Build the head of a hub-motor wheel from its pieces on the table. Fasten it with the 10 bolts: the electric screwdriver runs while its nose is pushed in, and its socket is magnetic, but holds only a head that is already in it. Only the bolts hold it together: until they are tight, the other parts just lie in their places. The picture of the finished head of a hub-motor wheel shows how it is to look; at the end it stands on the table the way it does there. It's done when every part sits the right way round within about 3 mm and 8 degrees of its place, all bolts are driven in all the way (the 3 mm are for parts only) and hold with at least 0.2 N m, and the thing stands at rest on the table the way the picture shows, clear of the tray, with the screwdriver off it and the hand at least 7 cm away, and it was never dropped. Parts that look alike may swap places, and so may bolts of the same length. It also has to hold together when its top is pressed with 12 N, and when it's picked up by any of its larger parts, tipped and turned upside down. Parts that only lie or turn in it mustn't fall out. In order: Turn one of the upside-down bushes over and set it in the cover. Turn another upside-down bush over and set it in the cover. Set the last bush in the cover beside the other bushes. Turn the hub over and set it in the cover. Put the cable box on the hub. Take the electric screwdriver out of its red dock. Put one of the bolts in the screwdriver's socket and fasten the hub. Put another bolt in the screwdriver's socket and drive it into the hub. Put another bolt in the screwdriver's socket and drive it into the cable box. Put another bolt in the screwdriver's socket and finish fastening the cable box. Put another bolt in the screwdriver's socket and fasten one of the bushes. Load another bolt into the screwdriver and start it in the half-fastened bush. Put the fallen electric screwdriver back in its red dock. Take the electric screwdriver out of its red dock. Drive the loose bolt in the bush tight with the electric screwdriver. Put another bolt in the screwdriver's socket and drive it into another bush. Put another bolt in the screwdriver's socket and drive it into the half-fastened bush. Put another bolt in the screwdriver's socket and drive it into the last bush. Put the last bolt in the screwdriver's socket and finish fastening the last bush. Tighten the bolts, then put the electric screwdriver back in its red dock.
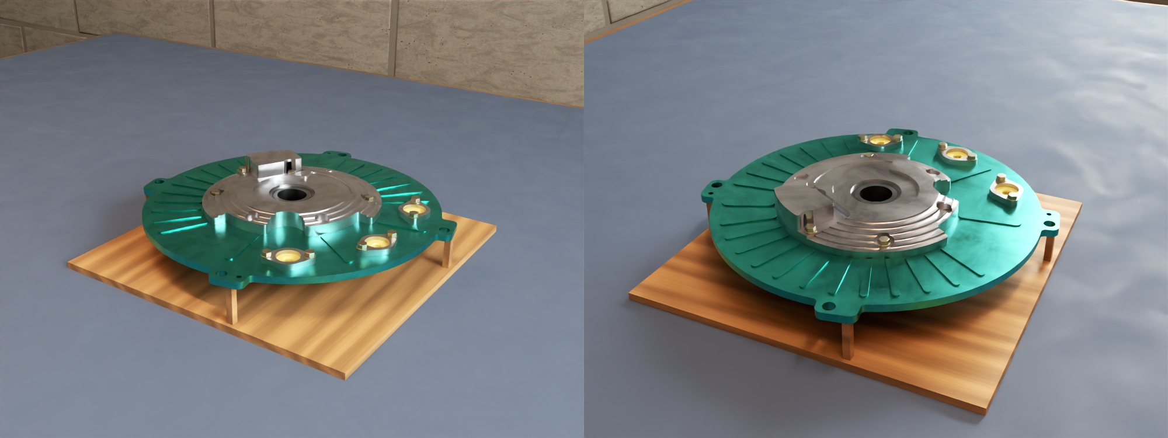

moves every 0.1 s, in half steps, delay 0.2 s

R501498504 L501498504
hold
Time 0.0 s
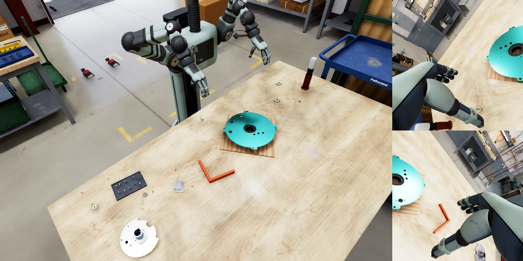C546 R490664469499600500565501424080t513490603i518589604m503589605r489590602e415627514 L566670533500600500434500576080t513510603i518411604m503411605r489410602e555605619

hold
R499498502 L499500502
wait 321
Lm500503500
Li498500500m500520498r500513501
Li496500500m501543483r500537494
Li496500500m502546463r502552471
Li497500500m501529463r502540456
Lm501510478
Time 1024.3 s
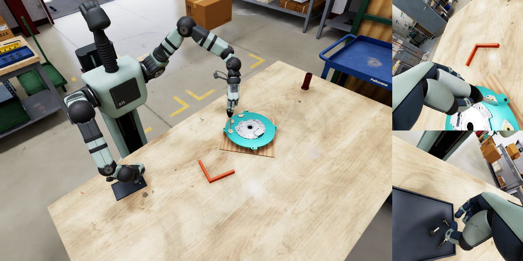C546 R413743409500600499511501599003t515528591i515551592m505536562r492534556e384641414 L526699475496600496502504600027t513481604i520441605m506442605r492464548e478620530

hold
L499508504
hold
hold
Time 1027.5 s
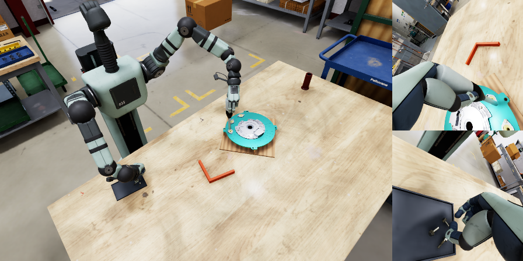C546 R413743409500600500511501599003t515528591i515551592m505536562r492534556e384641414 L526701475496600496501504600025t523480604i519440605m504445604r492464547e478620529

Lt498468488i498517495m500513495
Lm500515494
Lt506469488
L499508504
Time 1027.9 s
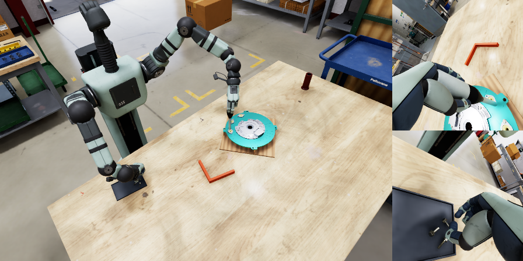C546 R412743409500600499511501599003t515528591i515551592m505536562r492534556e384641414 L526701475496600496502504600026t508481604i520442605m506441606r491464547e478620529

Lt507469488
hold
hold
hold
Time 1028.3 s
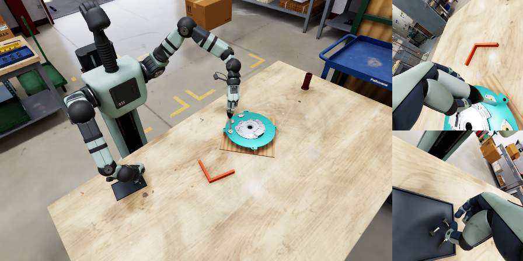C546 R412743409500600499511501599003t515528591i515551592m505536562r492534556e384641414 L526701475496600496502504600027t509481604i520442605m506441605r491464547e478620529

Lt507468488
hold
L499506502t507469488
L499500504
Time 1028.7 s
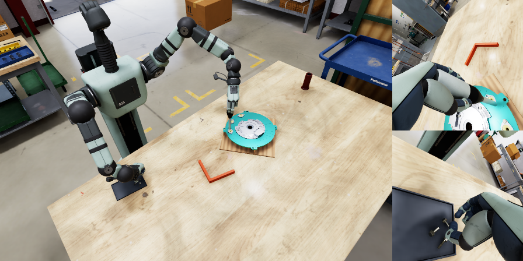C546 R412743409500600499511501599003t515528591i515551592m505536562r492534556e384641414 L526701475496600496502504600027t510481604i520442605m506441605r491464547e478620529

L499492504t506470489i498515495
L497482503m499514495
L497476501t506470489
L496472499
